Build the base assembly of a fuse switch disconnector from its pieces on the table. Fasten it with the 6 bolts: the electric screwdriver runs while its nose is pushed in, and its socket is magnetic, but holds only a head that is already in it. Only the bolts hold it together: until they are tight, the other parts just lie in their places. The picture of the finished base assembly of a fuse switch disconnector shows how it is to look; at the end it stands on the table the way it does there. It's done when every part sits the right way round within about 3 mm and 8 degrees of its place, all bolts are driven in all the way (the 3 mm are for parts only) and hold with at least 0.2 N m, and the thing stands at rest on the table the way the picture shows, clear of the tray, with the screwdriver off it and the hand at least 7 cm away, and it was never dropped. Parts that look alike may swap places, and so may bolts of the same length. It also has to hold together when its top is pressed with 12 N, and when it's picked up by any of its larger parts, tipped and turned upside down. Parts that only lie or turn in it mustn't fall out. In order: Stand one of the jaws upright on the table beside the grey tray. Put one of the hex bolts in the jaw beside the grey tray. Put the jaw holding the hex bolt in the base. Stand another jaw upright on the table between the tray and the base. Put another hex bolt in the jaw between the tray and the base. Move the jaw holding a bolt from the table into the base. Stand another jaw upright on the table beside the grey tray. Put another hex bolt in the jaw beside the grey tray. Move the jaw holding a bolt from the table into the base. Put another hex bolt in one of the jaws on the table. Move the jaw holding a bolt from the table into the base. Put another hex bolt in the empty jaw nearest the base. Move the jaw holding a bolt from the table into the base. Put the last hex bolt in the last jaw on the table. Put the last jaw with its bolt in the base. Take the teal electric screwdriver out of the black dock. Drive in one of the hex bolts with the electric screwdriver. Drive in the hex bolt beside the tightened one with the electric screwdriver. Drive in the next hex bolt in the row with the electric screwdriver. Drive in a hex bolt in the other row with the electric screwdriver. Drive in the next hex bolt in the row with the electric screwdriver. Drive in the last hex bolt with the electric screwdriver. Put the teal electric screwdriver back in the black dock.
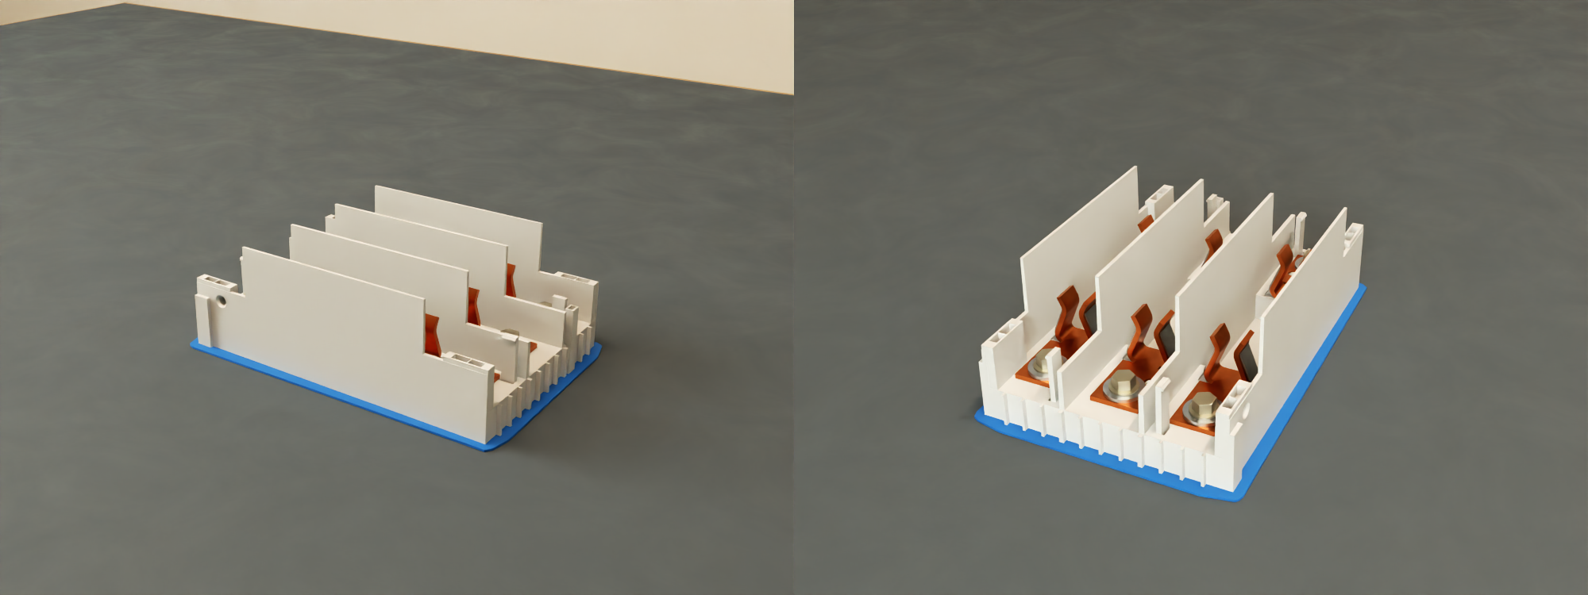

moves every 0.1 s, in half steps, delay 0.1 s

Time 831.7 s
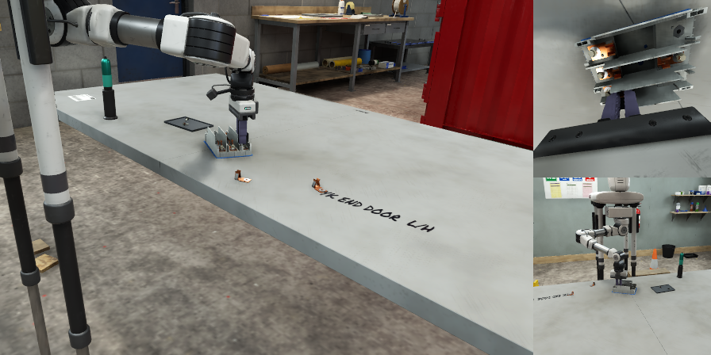C523 R486609572501600501468500595009e472529485

hold
hold
hold
hold
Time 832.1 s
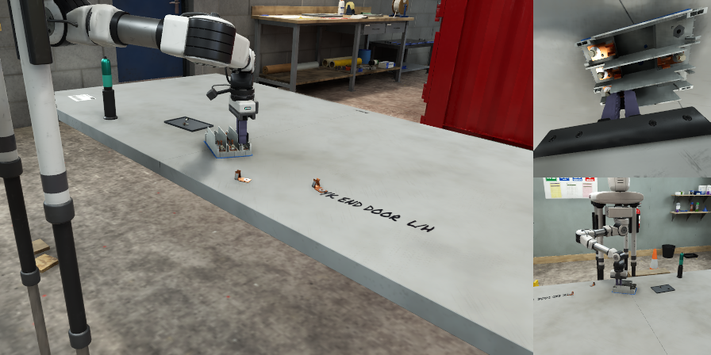C523 R486609572501600501468500595009e472529485

hold
hold
hold
hold
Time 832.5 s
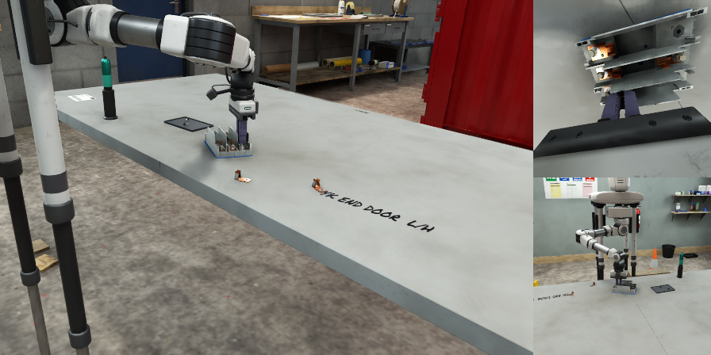C523 R486609572501600501468500595009e472529485

hold
hold
hold
hold
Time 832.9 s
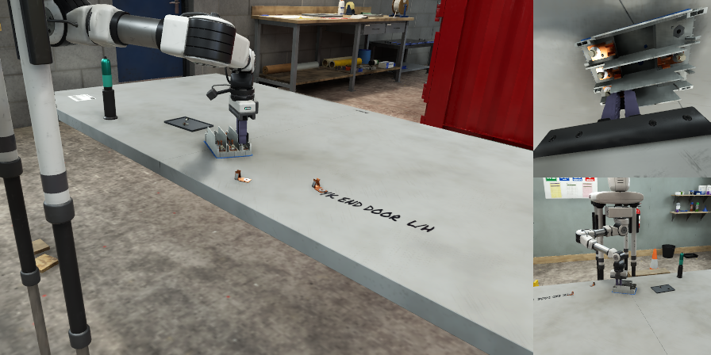C523 R486609572501600501468500595009e472529485

hold
hold
hold
hold
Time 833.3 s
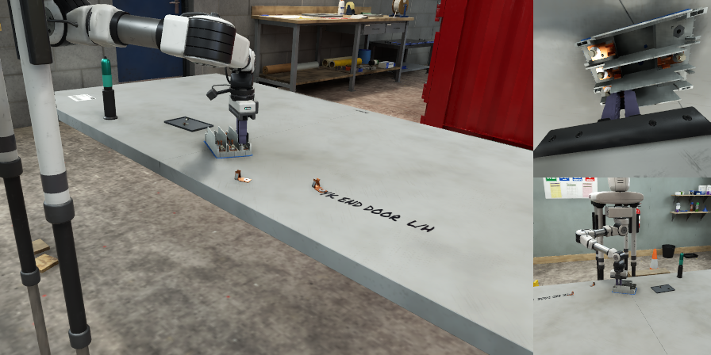C523 R486609572501600501468500595009e472529485

hold
hold
hold
hold
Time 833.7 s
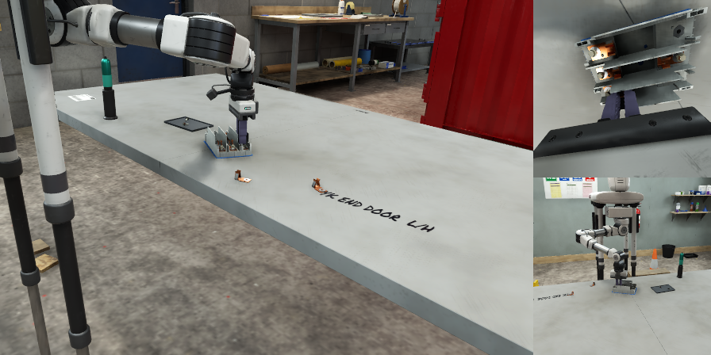C523 R486609572501600501468500595009e472529485

hold
hold
hold
hold
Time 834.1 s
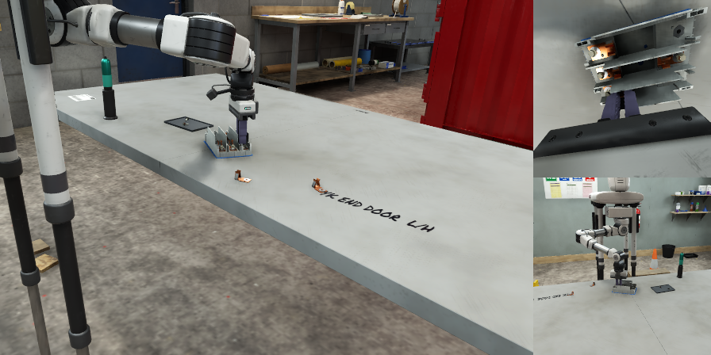C523 R486609572501600501468500595009e472529485

hold
hold
R500504500500500500515
R500504500500500500505
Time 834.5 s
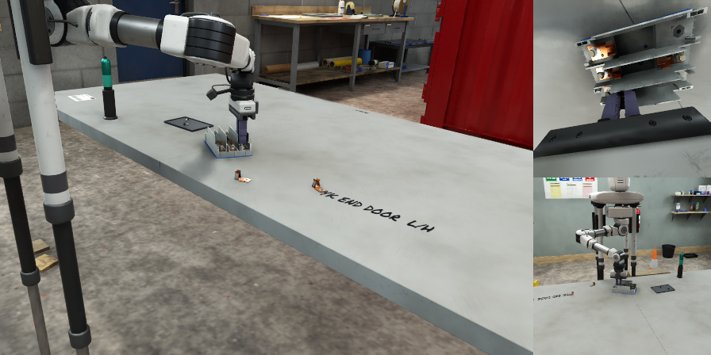C523 R486609572501600501468500595009e472529485

hold
hold
hold
hold
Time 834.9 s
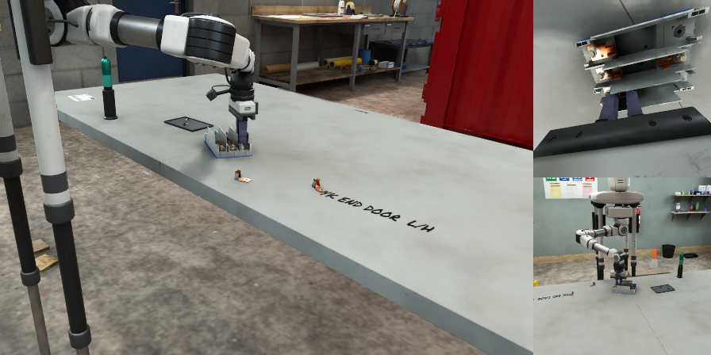C523 R486610572501600501468500595014e472529485

hold
R500494500
R498486500
R498472500e498494492
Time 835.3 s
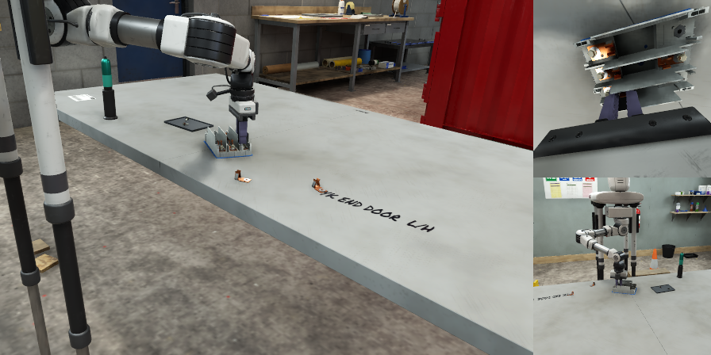C523 R486609572501600501468500595014e472529485

R496456500
R490438505502498498500
R481428515502496494505
R468434532503492488500
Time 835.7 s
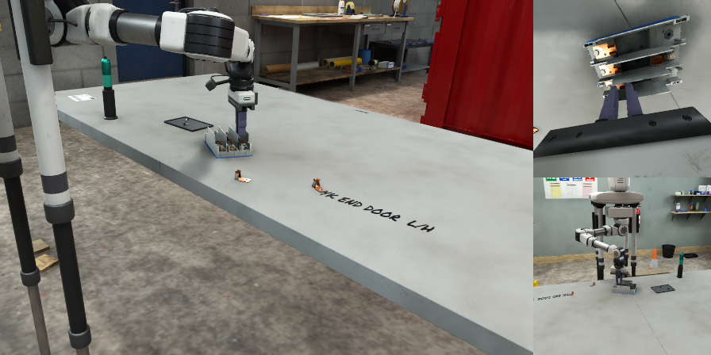C523 R484599572503600502467499594014e472523483

R453450553507488484500
R440474569509484478500
R432492578511482475497
R428500582513480473500e522502573
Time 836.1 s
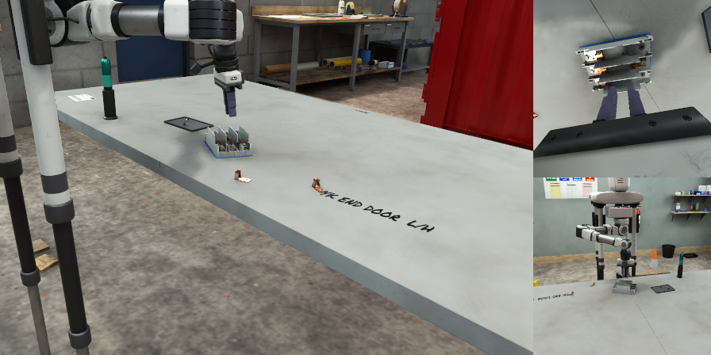C523 R474590584516599507459500591019e475518493

R426502582515480473500
R424502580517480473507
R424500580517480475500
R422500582519480475500e510516606
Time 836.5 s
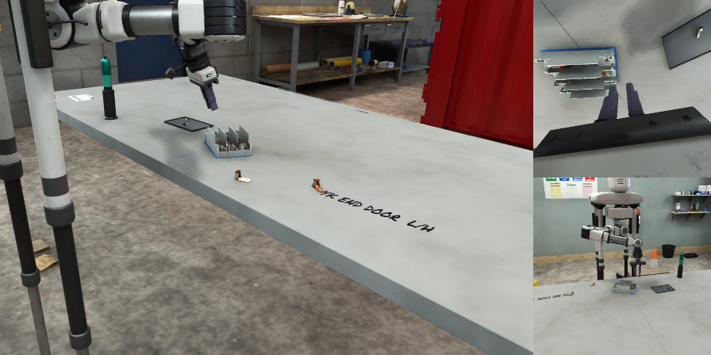C523 R459590600532592521446500584016e479519511

R420502584519482475500
R420508582519482477500
R428522576517482479500
R439544563515484483500e483544595
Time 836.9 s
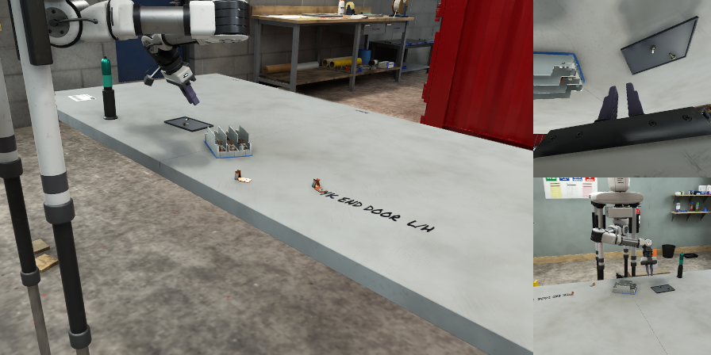C523 R443592617543582537436500576016e478523535

R455562550513488487500
R470572540510492491500
R486562531506494494500
R495548518
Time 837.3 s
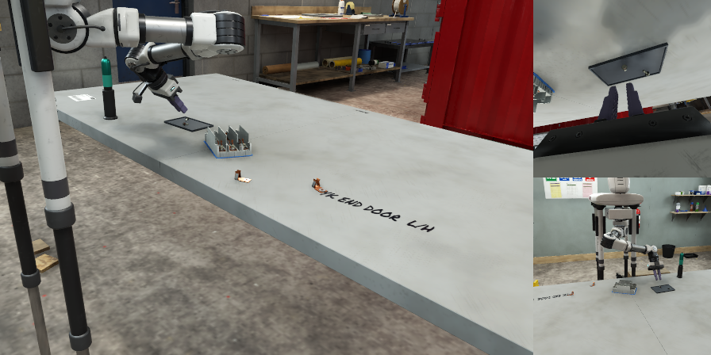C523 R434604627547575546430500571016e474533548

R502528508502498498500
R502512502
hold
hold
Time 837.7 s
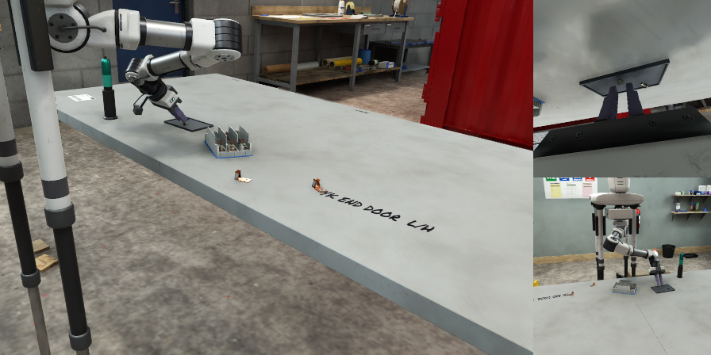C523 R434609629547574548429500570016e474535549

R500500500
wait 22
R502502500
R504504502500502500500
R506508504
R508512506500502502500
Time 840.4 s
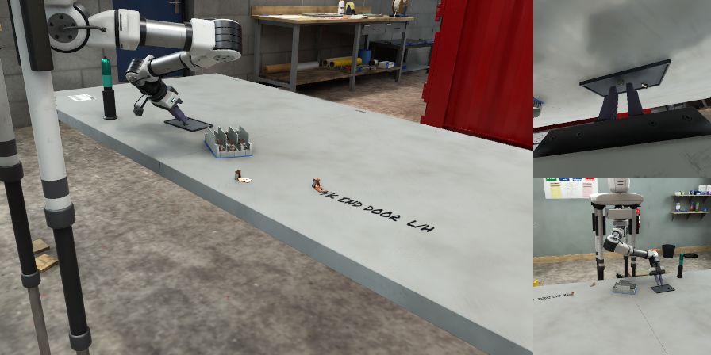C523 R435610629548574547430500571016e474536549

R508516508
R510514507
R506510506
hold
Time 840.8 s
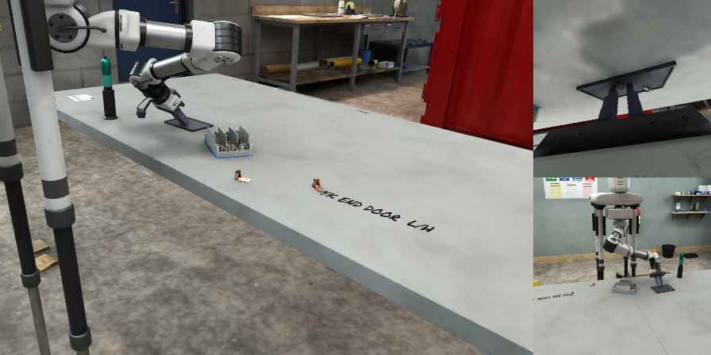C523 R437613631547574547430499571016e474537549

hold
R500500500500500500484
hold
hold
hold
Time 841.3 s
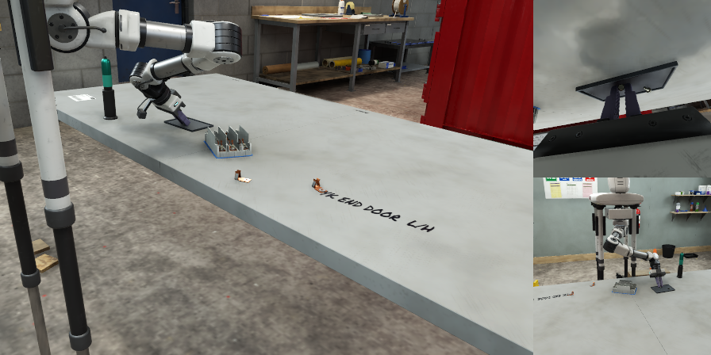C523 R437613631547574547430499571011e474537549

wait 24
R500494498
R502486498
R507464490498504500500
R511444481496506502500
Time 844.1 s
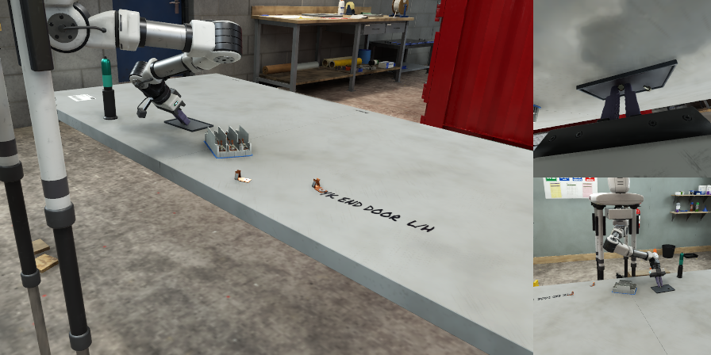C523 R437611630547574547430499571010e474534548

R516432465492510508500
R523432451489514511500e515458445
R533446434487520515500
R540466424485524519500
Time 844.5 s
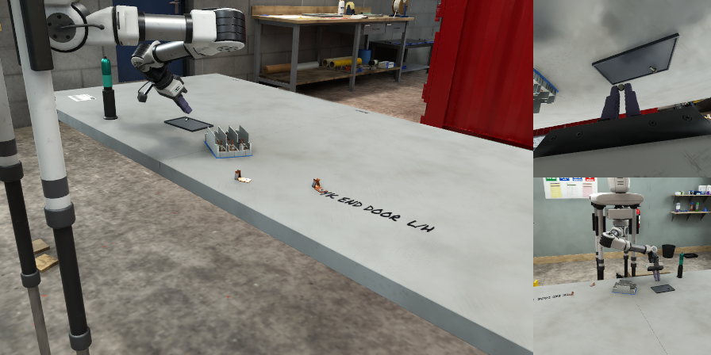C523 R441597622546580539436500577010e477526538

R543488412483526521500
R545496405483526523500e508492395
R545502403485528525500
R547502403485528527500
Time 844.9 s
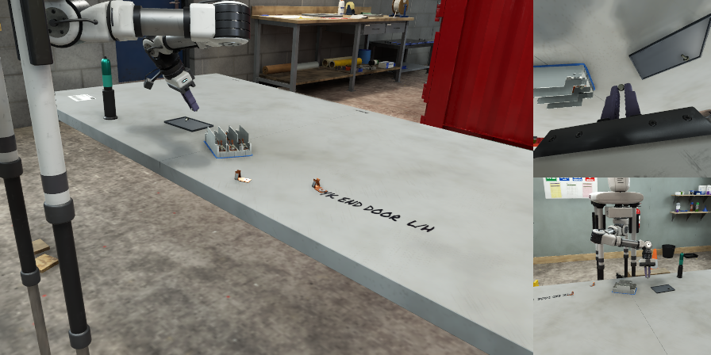C523 R450594604539590522451500587010e479523517

R545504405487528527500e486500387
R545498407489528527500
R543498408489528529500e472504391
R541500406491528528500
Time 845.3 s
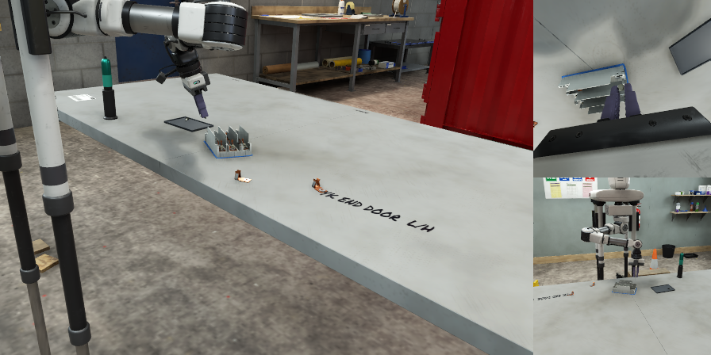C523 R459595584524597508469500595010e475523494

R543498406493528528500e460504396
R545502401493526528500
R547498399496526530500e449510405
R549494399496528530500
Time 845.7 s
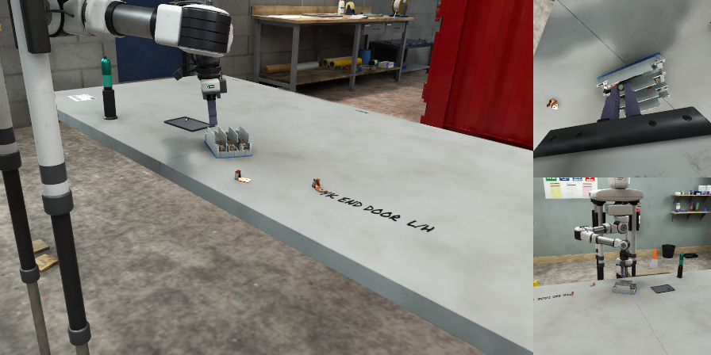C523 R468595565504600500488500599010e466524473

R547498399497528528500e446514423
R549498401499528528500
R547502403502528530500
R549502407504528530500
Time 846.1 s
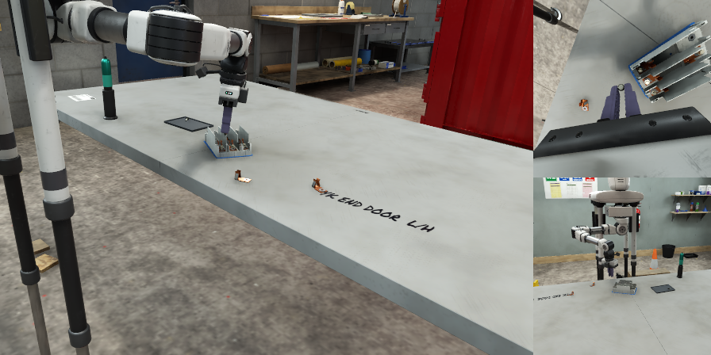C523 R478594544483598501508500600010e455526458

R547508409503526528500e464522464
R543514412505526526500
R538530420505522524500
R532546430505520520500
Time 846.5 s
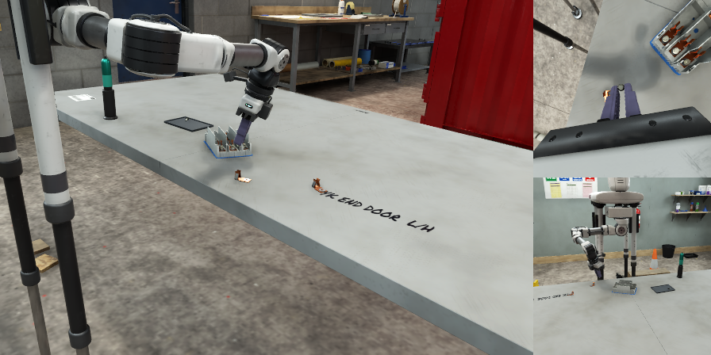C523 R487596526465593510527500596010e449531452

R525562449503514516500
R520564463503510510500
R511550479
R505530490500502500500
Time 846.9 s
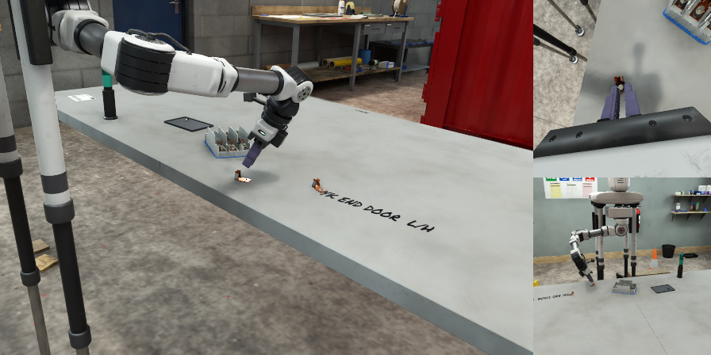C523 R492608516456588516536500593010e448539452

R502512498
hold
hold
R500500500
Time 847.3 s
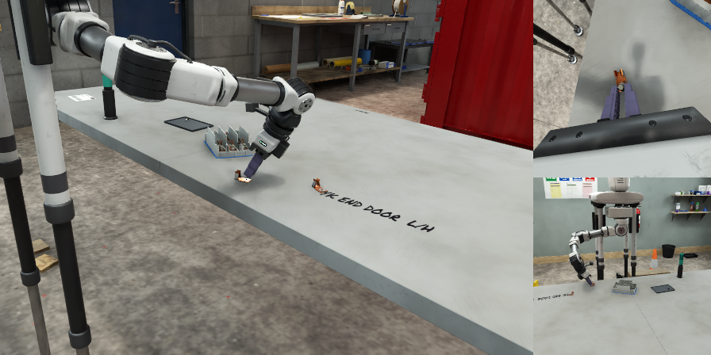C523 R492611515457589516536500593010e448539452

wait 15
R498504500
R498508500
R498510500
R500508500500500502500
R498506502502500506500
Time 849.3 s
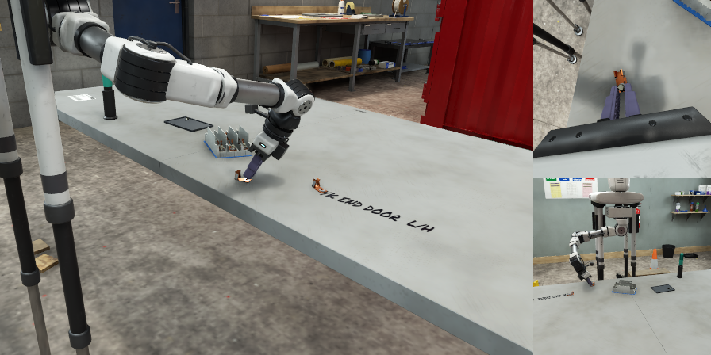C523 R492612515456589516536500593010e448540453

R496504502505500510500
R496506502507500516500
R498506500509500522500
R502504498509500522500
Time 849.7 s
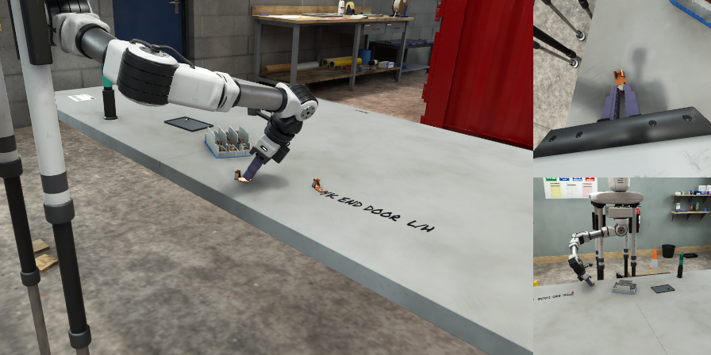C523 R491613515449584520536500593010e450543455

hold
hold
hold
hold
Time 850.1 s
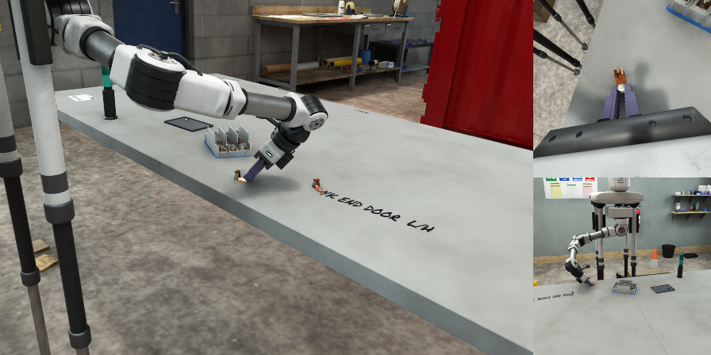C523 R492613515443579522536500593010e451544457

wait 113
R500500500502500500514
R500500500502500500507
hold
hold
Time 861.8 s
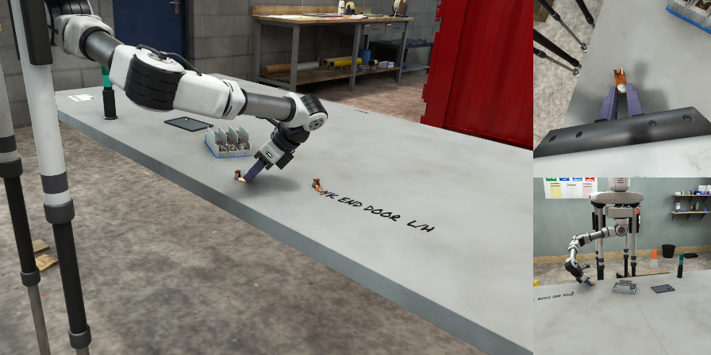C523 R492613515443579523536499593024e451544456

hold
hold
hold
R500498498
R502492498498502500496
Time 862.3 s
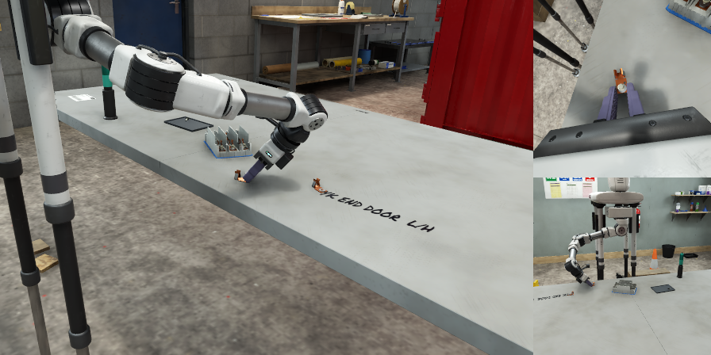C523 R492613515443579523536499593017e451544456

R504486498498506498500
R506482498498510496500
R504482498498518494500
R500486502495526490500
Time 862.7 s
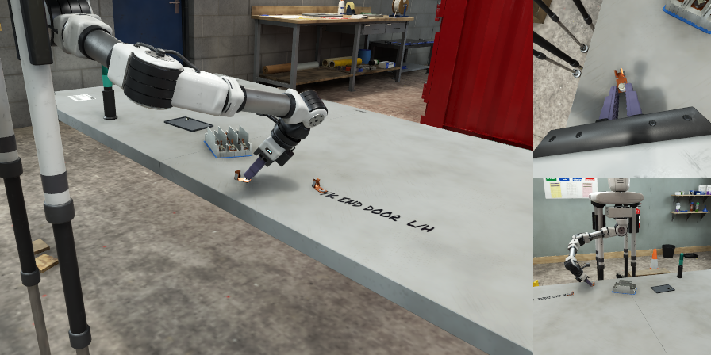C523 R493610514446580525541500591013e449542454

R496492502493534488500
R496494502491536488500
R496494502491536488500
R494494504491536488500
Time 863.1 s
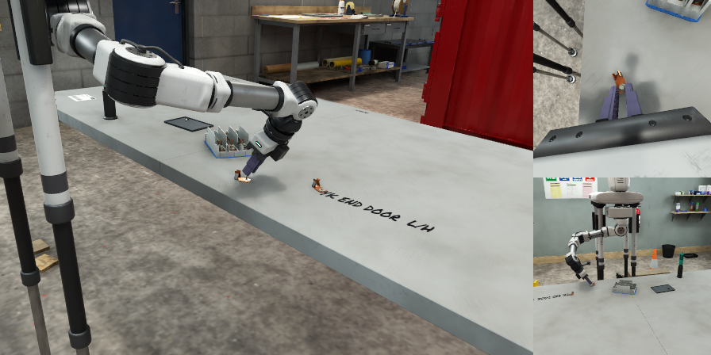C523 R492609515459586531561500579013e441540447

R494496504489536489500
R494496502489536489500
R492496500489536491500
R492496500490536493500
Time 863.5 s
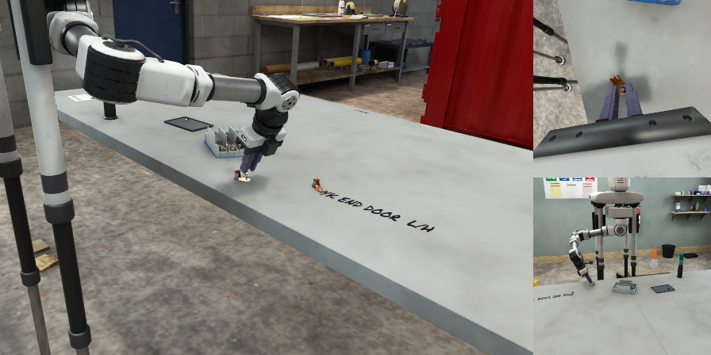C523 R491608516475591534579500561013e434537442

R494496502488536493500
R494496502486536493500
R494496502486536493500
R494496502486536495500
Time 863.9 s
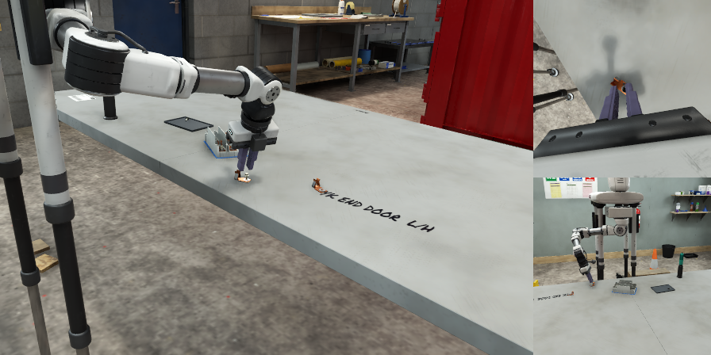C523 R489607516488595530592500539013e430533439

R496496502486536497500
R496496502486536497500
R494496502486534497500
R494496502486534499500
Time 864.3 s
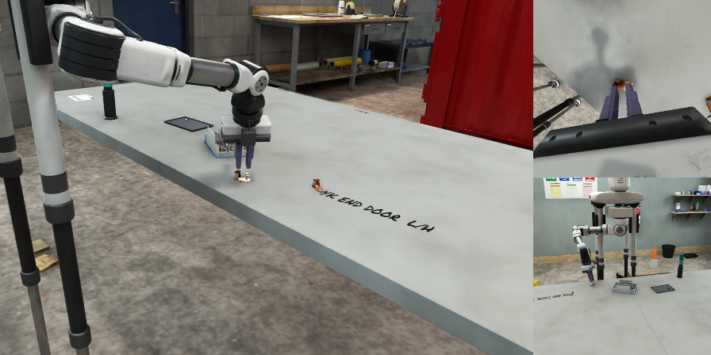C523 R488606516497598522599499514013e430528439

R494494502484536499500
R494494502484536501500
R494494502484536503500
R494496502486536503500e523490513
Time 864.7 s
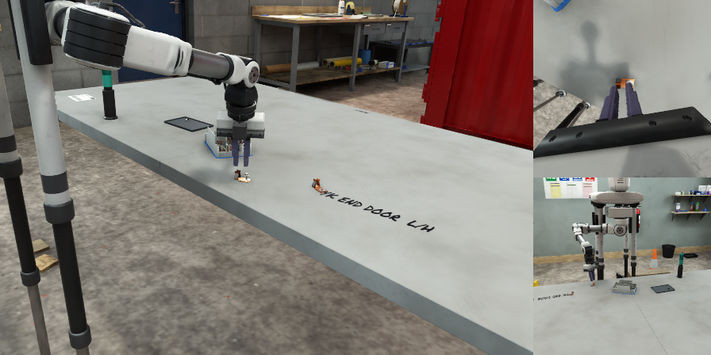C523 R487605517502599511599499489013e434523441

R494500502486534505500
R494504502490530507500
R494508502492522506500
R496508500496512506500
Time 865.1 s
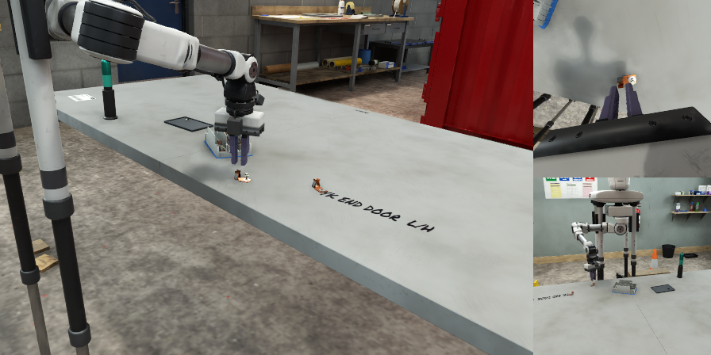C523 R486605517500600502594501466013e438522444

R498506500498506504500
hold
hold
hold
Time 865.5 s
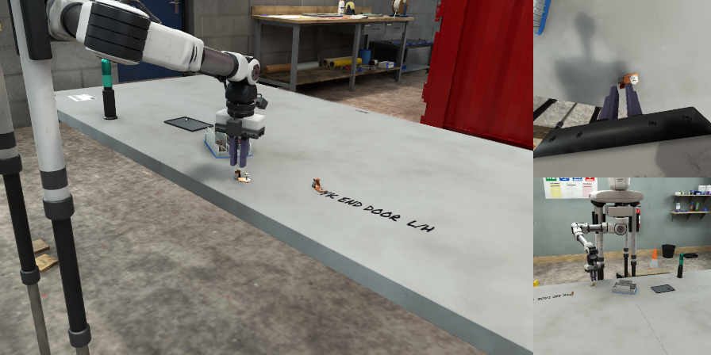C523 R485606518498600501593503463013e439522444

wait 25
R500502500498500498500
R498506500498500496500
R498514502498500496500
R498522502
R500526500498500498500
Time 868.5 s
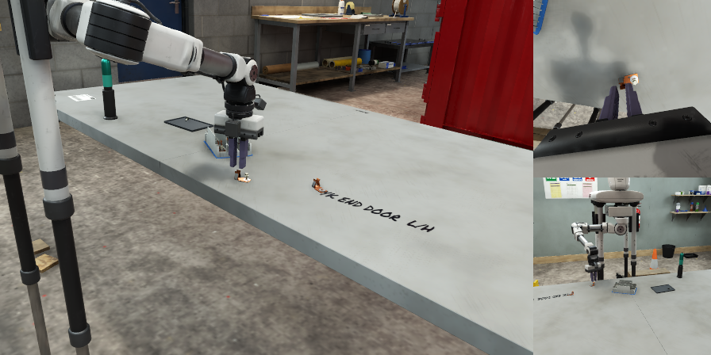C523 R485608518500600500593500463013e440523445

R500526500
R500520500
R500514500
hold
